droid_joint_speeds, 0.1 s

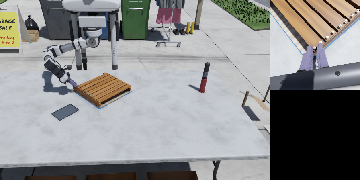R joints 95 72 -86 117 -65 95 -77, 559 -117 831, -14 62 -77, 98 22 0, 11. Torso joints 568. Base. Camera 2018 202 1727, -84 6 -54, 6 100 2

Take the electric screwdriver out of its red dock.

[0.00, 0.01, 0.03, 0.02, 0.03, 0.00, 0.03, 0.90, 0.001, 0.000, 0.000, 0.00]
